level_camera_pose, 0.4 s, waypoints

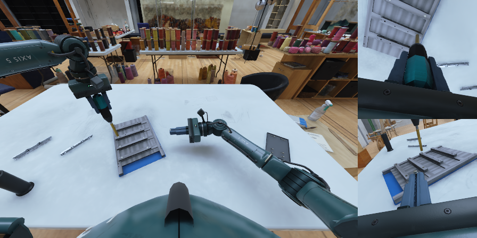R -29 407 367, -99 12 0, 0 0 100, 2. L -301 286 382, 0 100 -1, -80 0 -60, 33. Base. Head 0 42. Camera 492, 0 67 74, 100 0 0
R493602342401512500500500600002 L425571346500600499420500440033 B500500500 E500500

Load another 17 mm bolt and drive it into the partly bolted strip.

R493602342401512500500500600000 L433559345500600499420500440000
